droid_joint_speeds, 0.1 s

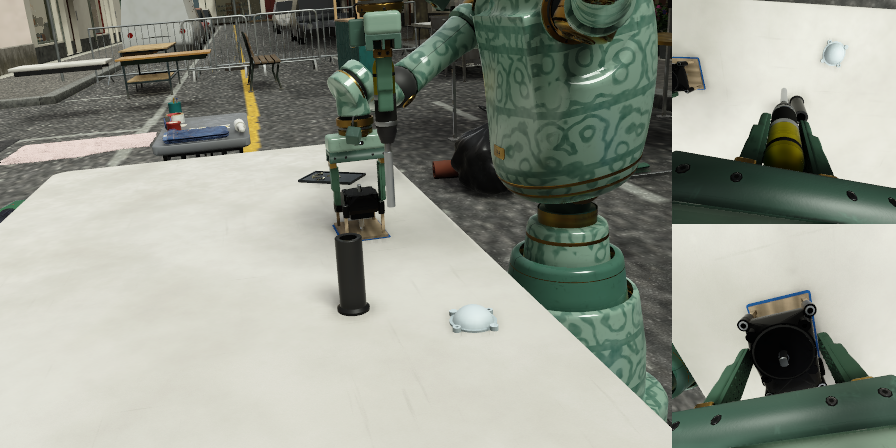R joints 68 -15 -64 63 91 -128 -160, 479 117 74, 0 0 -100, 100 2 0, 76. L joints 128 68 -105 97 144 -123 61, 481 410 292, 1 0 -100, 18 98 0, 31. Torso joints 269. Base. Camera 680 1366 428, -11 -95 -31, -99 14 -8

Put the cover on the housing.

[0.04, 0.01, 0.01, 0.06, 0.11, -0.10, 0.10, 0.31, 0.00, 0.00, 0.00, 0.00, 0.00, 0.00, 0.00, 0.81, 0.000, 0.000, 0.000, 0.00]
